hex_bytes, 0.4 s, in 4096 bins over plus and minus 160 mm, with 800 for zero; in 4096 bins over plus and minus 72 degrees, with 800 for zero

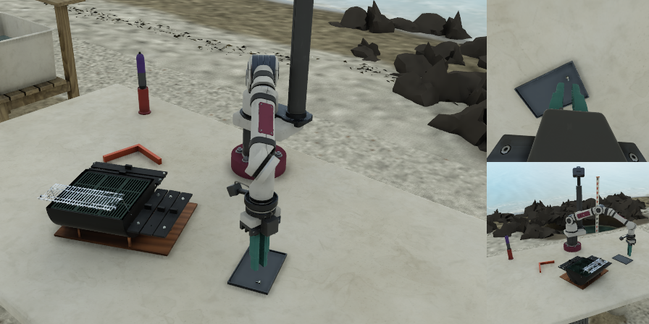R 45 776 944, 0 100 0, -79 0 -62, 13. Camera 839, 1 49 87, 100 -1 0

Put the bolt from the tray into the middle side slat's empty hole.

7EB8057F27FB800B6DE0F
